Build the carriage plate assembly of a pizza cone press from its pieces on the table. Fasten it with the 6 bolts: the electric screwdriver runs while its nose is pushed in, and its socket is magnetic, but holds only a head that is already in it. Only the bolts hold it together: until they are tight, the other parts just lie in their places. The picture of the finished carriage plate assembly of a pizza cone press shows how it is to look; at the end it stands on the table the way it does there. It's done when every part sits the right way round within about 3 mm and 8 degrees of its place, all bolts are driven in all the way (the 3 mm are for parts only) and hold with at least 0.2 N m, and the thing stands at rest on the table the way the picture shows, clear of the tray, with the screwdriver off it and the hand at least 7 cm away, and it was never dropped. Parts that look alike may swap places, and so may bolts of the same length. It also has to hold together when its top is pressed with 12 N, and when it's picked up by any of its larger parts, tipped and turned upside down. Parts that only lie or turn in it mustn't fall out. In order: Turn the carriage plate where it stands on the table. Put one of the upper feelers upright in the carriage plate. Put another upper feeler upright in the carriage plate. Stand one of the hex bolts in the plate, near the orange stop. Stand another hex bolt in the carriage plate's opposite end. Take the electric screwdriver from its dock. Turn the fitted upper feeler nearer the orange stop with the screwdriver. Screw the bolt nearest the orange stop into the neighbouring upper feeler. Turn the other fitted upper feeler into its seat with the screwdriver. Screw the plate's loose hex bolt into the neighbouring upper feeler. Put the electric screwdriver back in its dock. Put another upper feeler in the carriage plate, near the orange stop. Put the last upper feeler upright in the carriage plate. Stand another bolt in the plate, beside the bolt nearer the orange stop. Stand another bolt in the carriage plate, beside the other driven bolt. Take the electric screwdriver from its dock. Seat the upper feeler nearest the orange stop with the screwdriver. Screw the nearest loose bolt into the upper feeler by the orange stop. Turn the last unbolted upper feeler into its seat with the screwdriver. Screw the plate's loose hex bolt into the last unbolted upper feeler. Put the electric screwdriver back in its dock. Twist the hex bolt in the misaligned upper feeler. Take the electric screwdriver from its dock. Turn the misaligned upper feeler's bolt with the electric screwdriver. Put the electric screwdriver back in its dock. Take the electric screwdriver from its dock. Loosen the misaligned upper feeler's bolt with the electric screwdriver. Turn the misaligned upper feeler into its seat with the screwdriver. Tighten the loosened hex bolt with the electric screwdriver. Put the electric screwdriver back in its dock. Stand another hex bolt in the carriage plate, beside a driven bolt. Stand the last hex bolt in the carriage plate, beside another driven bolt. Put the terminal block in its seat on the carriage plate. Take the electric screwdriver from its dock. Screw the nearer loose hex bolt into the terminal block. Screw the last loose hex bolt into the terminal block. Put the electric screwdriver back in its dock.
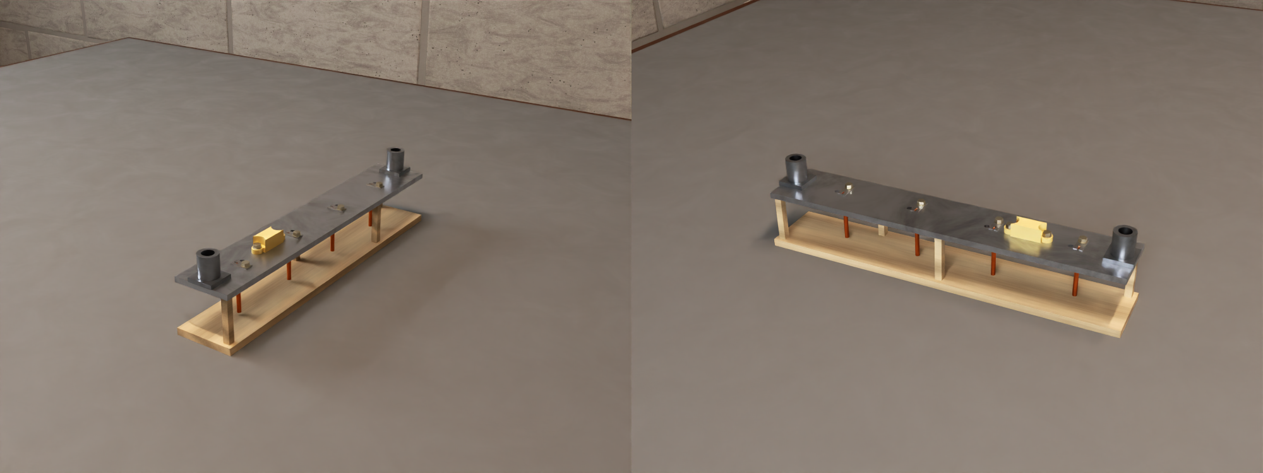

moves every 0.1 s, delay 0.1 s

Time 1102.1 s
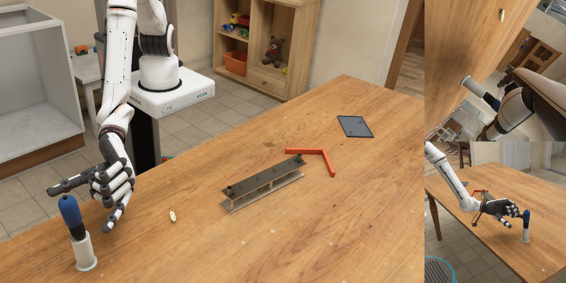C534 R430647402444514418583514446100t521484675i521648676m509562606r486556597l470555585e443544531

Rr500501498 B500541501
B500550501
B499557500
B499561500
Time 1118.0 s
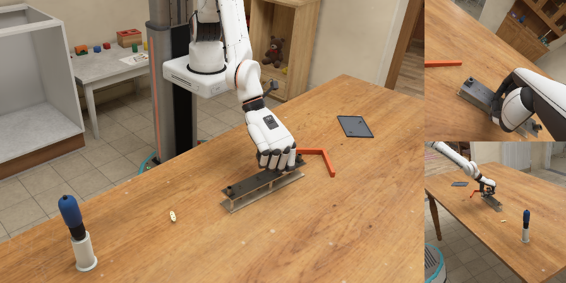C534 R545669463498600502558503418000t524558653i526576656m509563593r485560582l469559575e506546572

Ri500498499
hold
hold
hold
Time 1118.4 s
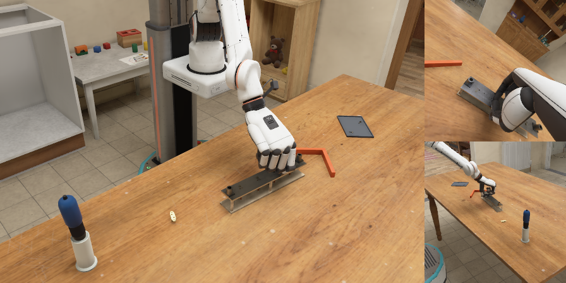C534 R545669463498600502558503418000t524559653i526576655m509563593r485560582l469559575e506546572

hold
hold
hold
hold
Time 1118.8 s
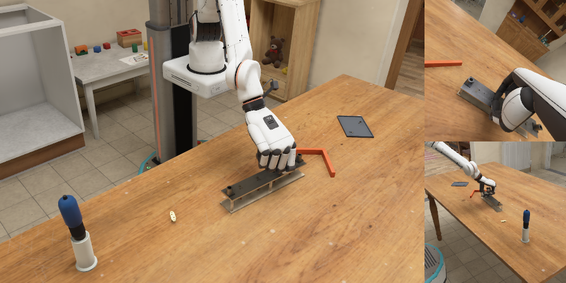C534 R545669463498600502558503418000t524559653i526576655m509563593r485560582l469559575e506546572

hold
hold
R500499502
R500498502
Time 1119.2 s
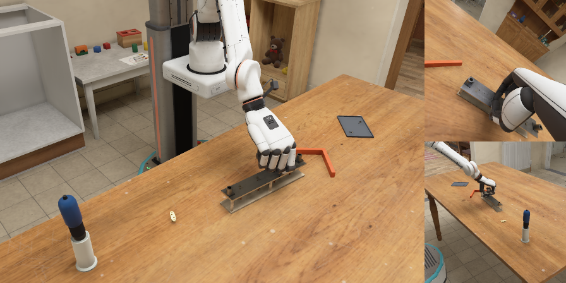C534 R545669463498600502558503418000t524559653i526576655m509563593r485560582l469559575e506546572

hold
hold
hold
hold
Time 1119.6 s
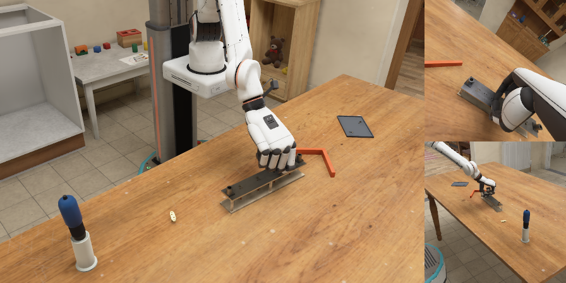C534 R545669464498600502558503418000t524559652i526576656m509563593r486560582l469559575e506545572

Ri500498499m500500499
Rm500500498r500500498l500500499
Rm500500497r500501498l500500498
Rt501503500i501497499r500501498
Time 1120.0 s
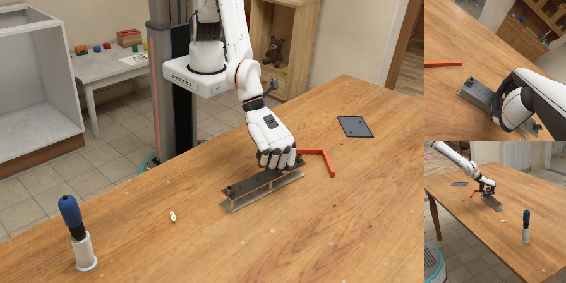C534 R545669464498600502558503418000t524559652i527575655m509563592r485560582l469559575e506545572

Rt501504499m500501499l500501499
Ri501496498m500501499r500500499
Rt500501500i500498499m500500501r500499500l500500501
Rt500502500m500499502r500499501
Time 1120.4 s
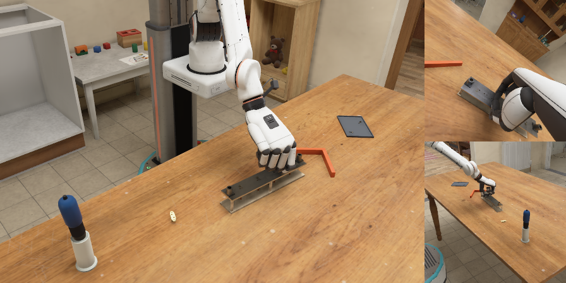C534 R545668464498600502558503418000t525560653i527574655m509564590r486561580l469559573e506545572

Ri500497499r500499502
Rt501503499r500500501
Ri501496498m500500499
Rt501504498i501496498m500501499r500501499l500500499
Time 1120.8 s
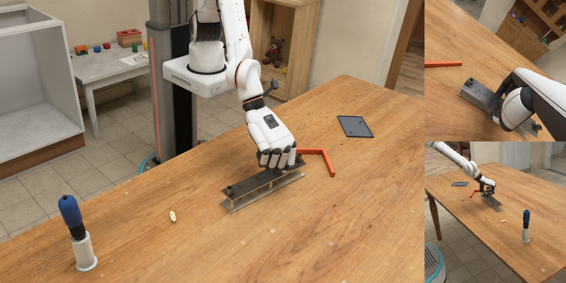C534 R545668464498600502558503418000t524560653i527574655m509563591r486560581l469559574e506545572

Rt501503499m500501498r500501498
Ri500497499
hold
hold
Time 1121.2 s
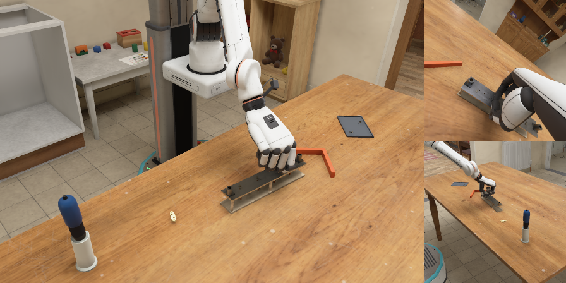C534 R545668464498600502558503418000t524560653i527574655m509564590r486561580l469559573e506545572

hold
hold
Ri500498499l500501499
Rt500502499
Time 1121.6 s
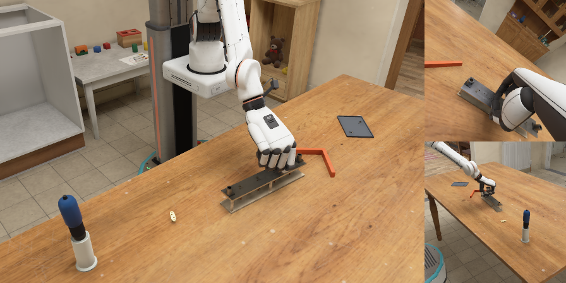C534 R545668464498600502558503418000t524560653i527574655m509564589r486561579l469559573e506545572

hold
hold
hold
hold
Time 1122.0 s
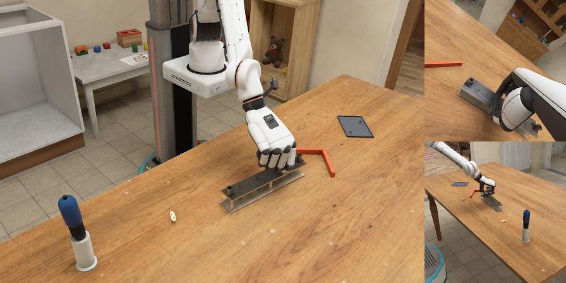C534 R545668464498600502558503418000t524560653i527574655m509564589r486561579l469560572e506545572

hold
hold
hold
hold
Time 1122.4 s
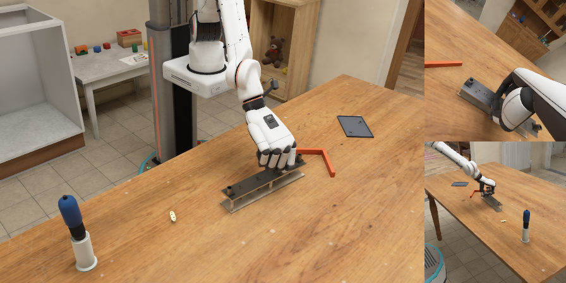C534 R545668464498600502558503418000t524560653i527574655m509564589r486561579l469560572e506545572

hold
hold
hold
hold
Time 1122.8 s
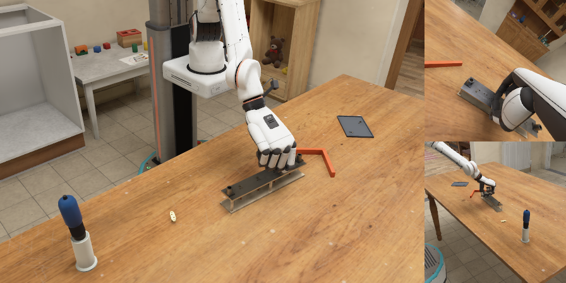C534 R545668464498600502558503418000t524560653i527574655m509564589r486561579l469560572e506545572

hold
hold
hold
hold
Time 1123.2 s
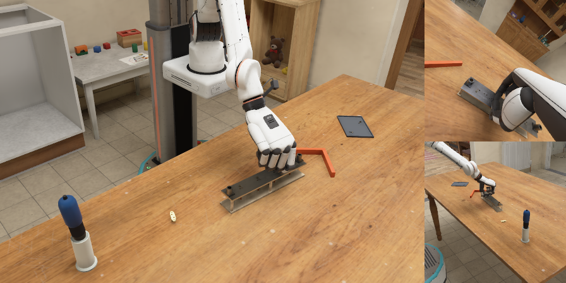C534 R545668464498600502558503418000t524560653i527574655m509564589r486561579l469560572e506545572

hold
R499499501t501501500i500499500m500499502r500499502l501499502
R499498501499500499500t500496501i499504501m500499507r500498507l501498506
Rt500492501i499508501m499498511r500497511l501495509
